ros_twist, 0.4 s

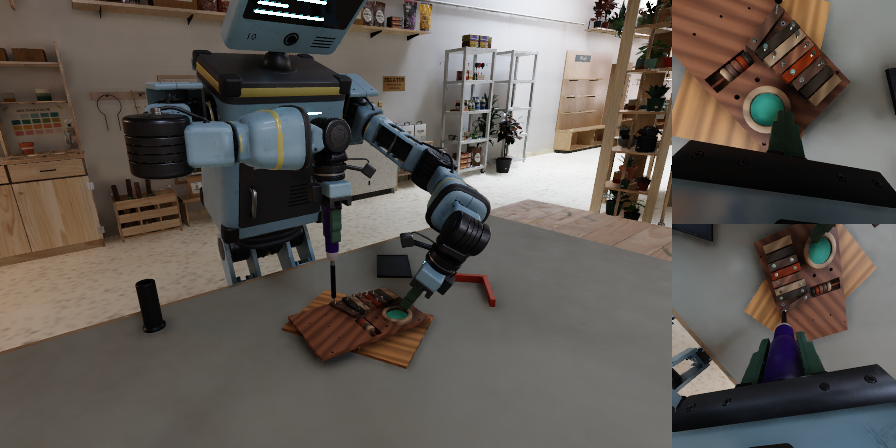R 372 -37 198, 0 0 -100, 98 -18 0, 34. L 490 75 44, -46 -27 -85, -50 86 0, 0. Base. Camera 1022 -445 472, -80 51 -31, 55 83 -3

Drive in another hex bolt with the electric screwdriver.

right_twist: {linear: {x: 0.000, y: 0.000, z: 0.000}, angular: {x: 0.00, y: 0.00, z: 0.00}}
right_gripper: {position: 0.020}
left_twist: {linear: {x: 0.000, y: 0.000, z: 0.000}, angular: {x: 0.00, y: 0.00, z: 0.00}}
left_gripper: {position: 0.000}
cmd_vel: {linear: {x: 0.000, y: 0.000}, angular: {z: 0.000}}
